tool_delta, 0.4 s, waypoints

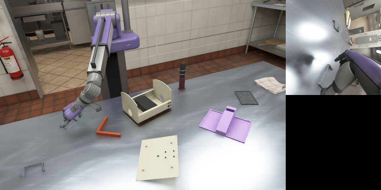R -433 667 826, -42 82 39, -65 3 -76, 59, tips 15 -6 122, 15 100 120, 6 36 87, -9 31 78, -18 32 70. Base. Camera 711, -3 53 84, 100 6 0

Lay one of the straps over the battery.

R499500536500500500499t500500500i500500500m500499500r500500499l500500500
